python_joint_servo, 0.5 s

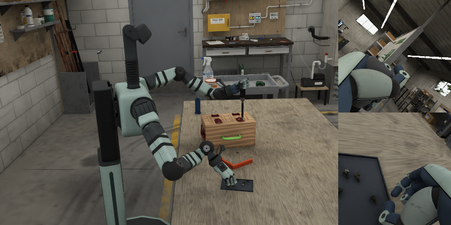R joints 14 60 128 123 -70 98 -115, 422 -368 27, 28 9 -96, 31 -95 0, 3, tips 15 28 90, 15 51 92, 5 36 62, -8 34 55. L joints 105 15 32 67 -60 25 25, 673 -6 389, 14 -94 30, -95 -22 -24, 0, tips 33 -53 86, 17 -30 65, 4 -27 62, -7 -25 56. Torso joints 691. Base. Camera -135 -1635 892, 20 92 -34, 97 -23 -5
right.servo_j([0.248, 1.040, 2.237, 2.145, -1.213, 1.706, -2.012])
right.gripper.move(0.003)
right.move_thumb(0.015, 0.028, 0.090)
right.move_index(0.015, 0.051, 0.092)
right.move_middle(0.005, 0.036, 0.062)
right.move_ring(-0.008, 0.034, 0.055)
left.servo_j([1.831, 0.258, 0.567, 1.177, -1.039, 0.438, 0.435])
left.gripper.move(0.000)
left.move_thumb(0.033, -0.053, 0.086)
left.move_index(0.017, -0.030, 0.065)
left.move_middle(0.004, -0.027, 0.062)
left.move_ring(-0.007, -0.025, 0.056)
torso.move(0.691)
base.move(0.000, 0.000, 0.000)

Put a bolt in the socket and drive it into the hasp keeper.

right.servo_j([0.248, 1.040, 2.236, 2.146, -1.213, 1.705, -2.010])
right.move_middle(0.005, 0.037, 0.062)
left.servo_j([1.806, 0.247, 0.566, 1.143, -1.042, 0.431, 0.440])
left.move_thumb(0.028, -0.063, 0.080)
left.move_index(0.017, -0.037, 0.043)
left.move_middle(0.005, -0.038, 0.045)
left.move_ring(-0.006, -0.037, 0.042)
